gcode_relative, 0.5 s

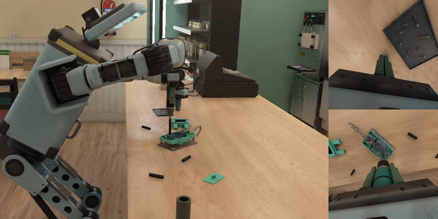R 469 -31 211, 0 1 -100, 1 -100 -1, 37. L 573 517 24, 0 0 -100, -74 67 0, 2. Base. Camera 293 -1575 578, 9 96 -26, 100 -9 2

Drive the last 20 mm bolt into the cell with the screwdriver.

T1 G91 G1 X13.1 Y43.2 Z24.6 A8.8 B0.1 C0.0 S0.0
T2 G91 G1 X-20.2 Y-78.1 Z28.8 A-14.8 B3.9 C14.1 S0.8
